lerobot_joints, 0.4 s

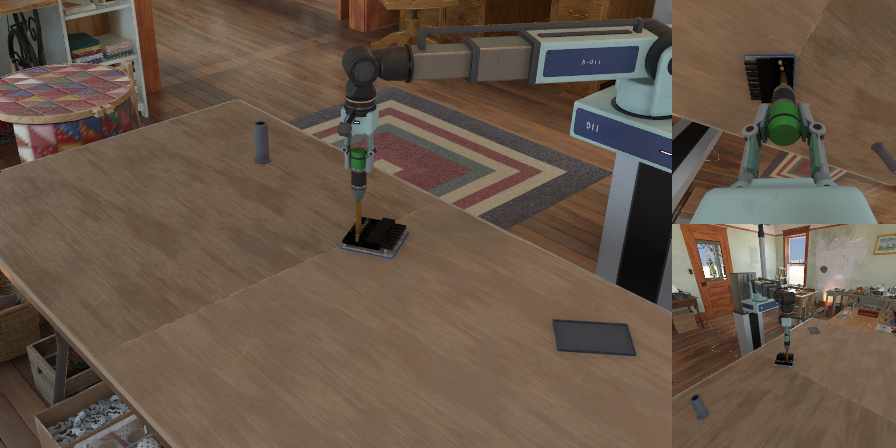R joints 30 92 109 109 0 -91 120, 639 -338 207, 0 -1 -100, 50 -87 1, 35. Torso joints 685. Base. Camera 1782 924 1040, -56 -66 -50, -76 65 -1
{"j1.pos": 29.7, "j2.pos": 91.6, "j3.pos": 109.3, "j4.pos": 109.4, "j5.pos": -0.3, "j6.pos": -91.3, "j7.pos": 120.5, "grip.pos": 36, "t1.pos": 685.0, "forward.pos": 0.0, "left.pos": 0.0, "turn_left.pos": 0.0}

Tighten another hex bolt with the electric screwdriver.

{"j1.pos": 29.7, "j2.pos": 92.2, "j3.pos": 109.3, "j4.pos": 109.3, "j5.pos": -0.2, "j6.pos": -91.9, "j7.pos": 120.5, "grip.pos": 21, "t1.pos": 684.8, "forward.pos": 0.0, "left.pos": 0.0, "turn_left.pos": 0.0}
